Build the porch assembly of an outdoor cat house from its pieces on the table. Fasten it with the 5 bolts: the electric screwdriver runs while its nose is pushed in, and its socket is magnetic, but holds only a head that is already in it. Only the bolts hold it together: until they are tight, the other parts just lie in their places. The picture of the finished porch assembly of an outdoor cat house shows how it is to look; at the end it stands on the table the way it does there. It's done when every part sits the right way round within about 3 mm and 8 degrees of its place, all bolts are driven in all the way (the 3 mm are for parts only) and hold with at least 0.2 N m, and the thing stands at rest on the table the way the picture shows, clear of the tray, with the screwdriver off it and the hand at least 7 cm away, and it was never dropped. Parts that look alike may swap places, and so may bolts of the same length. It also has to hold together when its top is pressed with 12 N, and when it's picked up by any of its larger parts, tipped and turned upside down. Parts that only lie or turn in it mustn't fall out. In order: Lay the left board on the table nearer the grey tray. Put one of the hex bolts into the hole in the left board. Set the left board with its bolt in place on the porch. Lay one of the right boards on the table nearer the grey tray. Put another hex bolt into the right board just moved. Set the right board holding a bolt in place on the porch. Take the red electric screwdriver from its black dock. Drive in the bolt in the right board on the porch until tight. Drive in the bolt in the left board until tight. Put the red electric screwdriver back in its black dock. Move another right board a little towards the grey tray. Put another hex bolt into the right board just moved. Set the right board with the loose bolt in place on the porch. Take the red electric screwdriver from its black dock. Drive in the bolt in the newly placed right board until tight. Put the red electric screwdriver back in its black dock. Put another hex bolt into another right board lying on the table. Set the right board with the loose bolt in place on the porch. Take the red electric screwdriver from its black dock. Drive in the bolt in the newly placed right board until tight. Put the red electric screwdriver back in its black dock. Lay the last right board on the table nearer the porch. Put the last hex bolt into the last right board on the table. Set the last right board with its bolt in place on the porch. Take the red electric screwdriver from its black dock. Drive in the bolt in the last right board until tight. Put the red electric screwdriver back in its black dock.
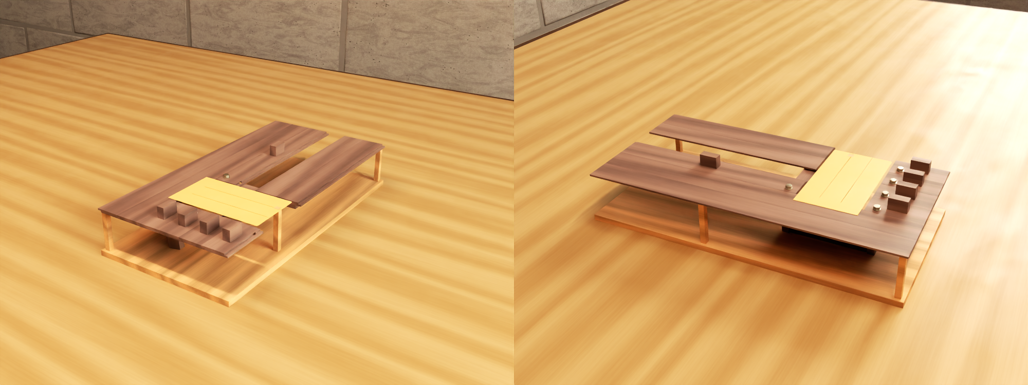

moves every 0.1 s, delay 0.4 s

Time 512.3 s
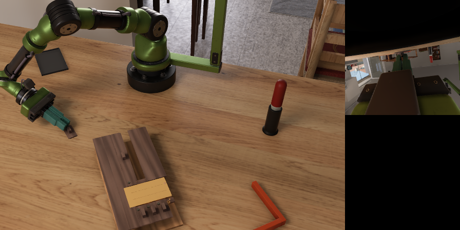C542 R419706465581543459545500589006e427626483

R500500501499500497500
hold
hold
hold
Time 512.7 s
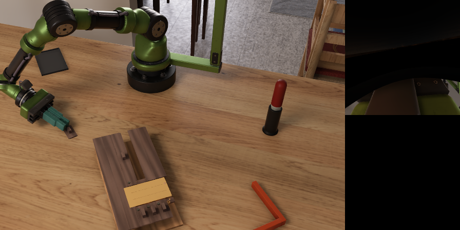C542 R419706465584535458545500589006e423629486

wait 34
R500500500500500500515
R500500500500500500506
hold
hold
R499499500
R499498500
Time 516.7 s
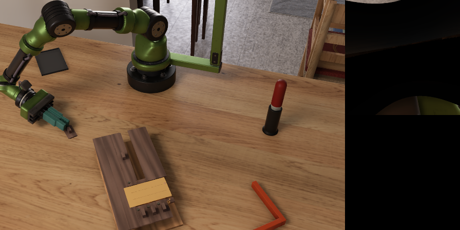C542 R419706465584534458545500589006e423629486

R499497500
R499494501
R499491502
R499489502499498501500
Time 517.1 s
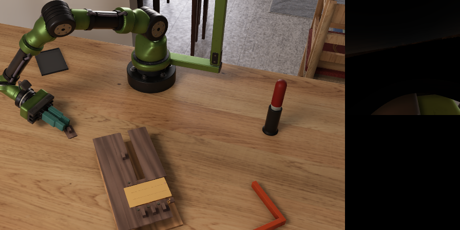C542 R419706465584534458545500589012e423629486

R499489501497494503516
R500488501494489506500
R502487501492484508500
R504488502490479509500
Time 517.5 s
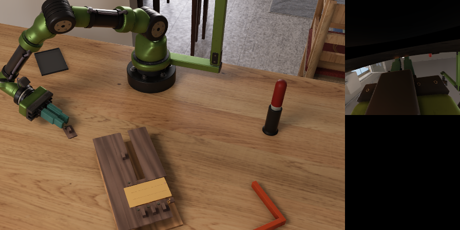C542 R418703465584534458544500590012e423626488

R505489501488476510500
R505491501486475510500
R505493501485474510500e508490498
R504495500484475509500
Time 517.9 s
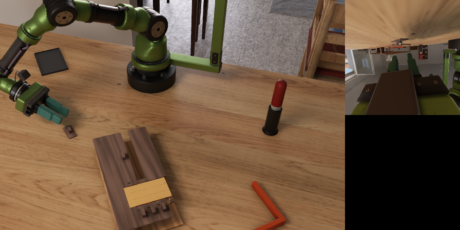C542 R419697466588540474522515596028e425621490

R504497500483475509500
R503499500483476509500
R503500500483477510500
R503500499482478510500
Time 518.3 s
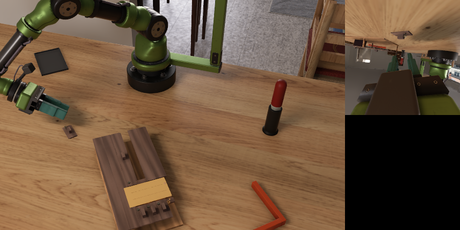C542 R421694466587549495487534593028e427618490

R502500499483478510500
R501500498483478511500
R500501498483478512500
R500502498483478513500
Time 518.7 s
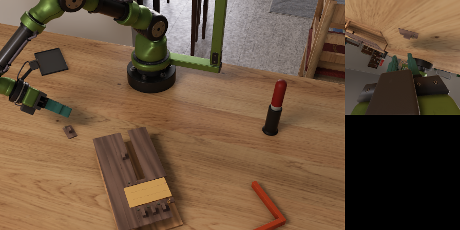C542 R423694466577563511447552567028e433611490

R500502498484478514500
R500503497485478515500
R499505497485478515500
R499506497486477516500
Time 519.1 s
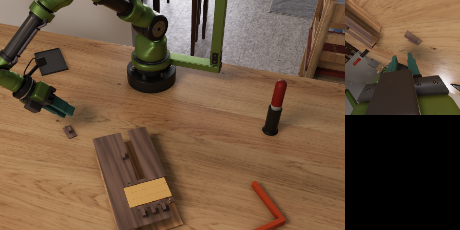C542 R423694466560579516421554530028e439603493

R499506497487477516500
R499507496488477517500
R498507497489478517500
R498508497491480515500
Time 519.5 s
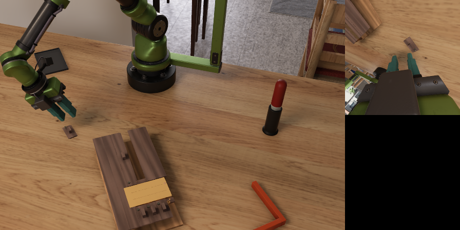C542 R423696465535593513407536490028e448595497

R498510497494484513500
R499511498496489509500
R500510498497494505500
R500508499
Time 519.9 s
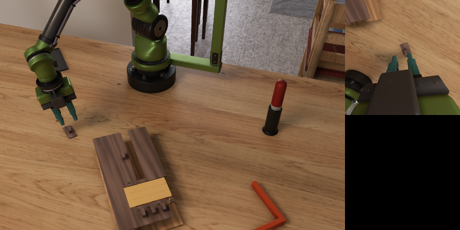C542 R422699463512599505409513460028e454590501

R500505500
hold
hold
hold
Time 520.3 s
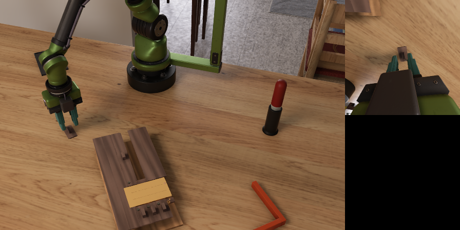C542 R422704462500600500416500446028e456589502

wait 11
R500501500500500500490
R499504500
R499508500
R500511500
R500512500
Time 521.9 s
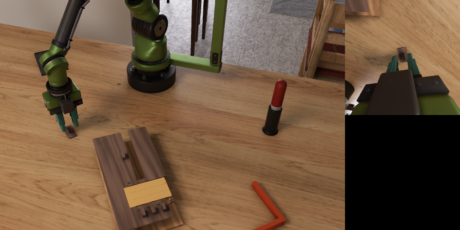C542 R422704462500600500415500447028e456589502

R500509500
R499506500
R500503500
hold
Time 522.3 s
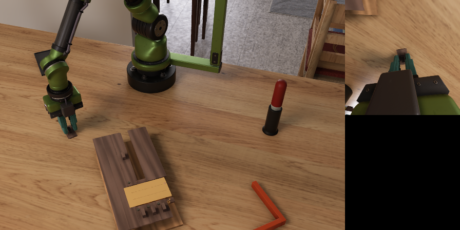C542 R422709462500600500415500447018e454591499

R500500500
R500500500500500500482
hold
hold
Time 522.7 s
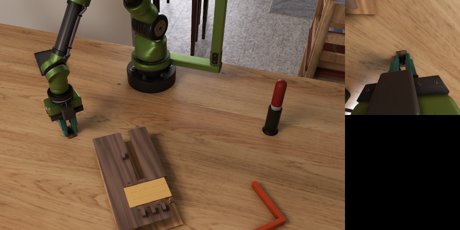C542 R422711462500600500415500447018e453592498

hold
hold
hold
hold
hold
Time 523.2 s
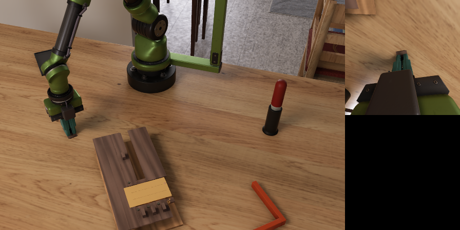C542 R422711462500600500415500447007e453592498

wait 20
R499498500
R499495500
R500492499
R502489498
R506484495
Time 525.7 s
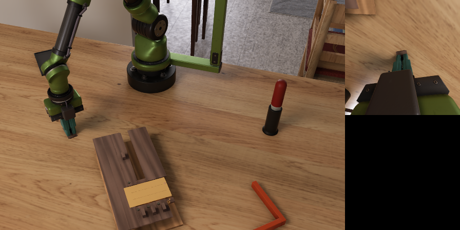C542 R422711462500600500415500447007e453592498

R511481489
R518477481500501500500
R525475476500502500500
R530474472500503500500
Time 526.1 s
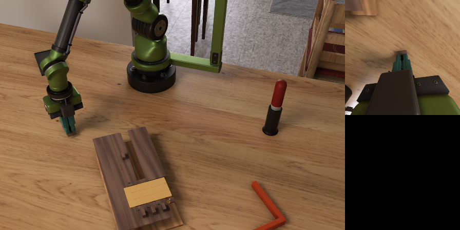C542 R422707462500600500415500447007e455591500

R532475470
R533477468500502500500
R534481467500503500500
R536486466500503500500
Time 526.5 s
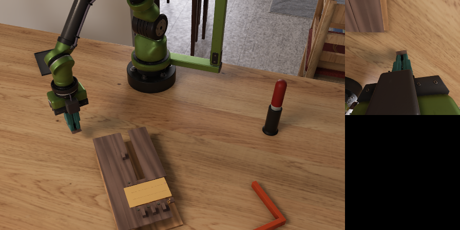C542 R429698455500600500415500448007e461588502

R537490466500503499500
R537491465500503499500
R538492464500503500500
R538493464500503500500
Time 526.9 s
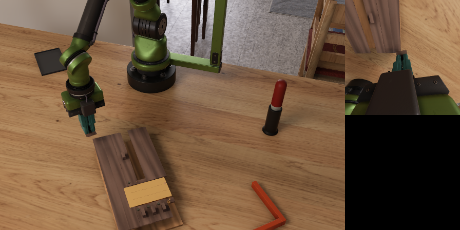C542 R443688441499600500413499451007e468587501

R537494464e514512477
R536495464499502500500
R537497464499503500500
R536501465500503500500
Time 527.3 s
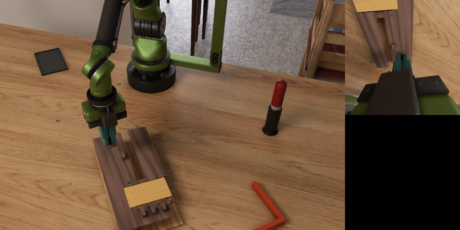C542 R460683426500600501410500455007e472590494

R536506466500503500500
R535511466499503500500
R534515467499502500500
R530517470499502499500
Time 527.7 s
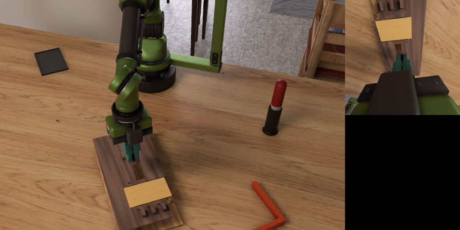C542 R476681411500600501409500459007e478596483

R526519475499502499500
R518519482
R511518489
R505513495
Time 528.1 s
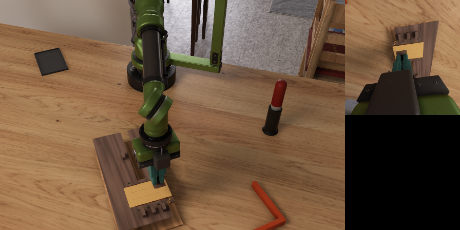C542 R491685396499600501407500463007e484608471

R502508499
hold
R499501500
hold
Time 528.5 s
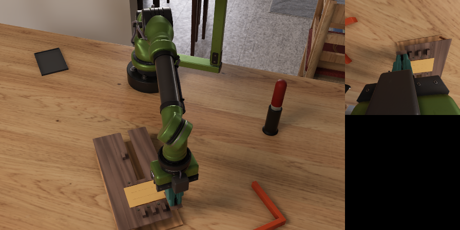C542 R500693388500600501407500464007e489620463

hold
hold
hold
hold
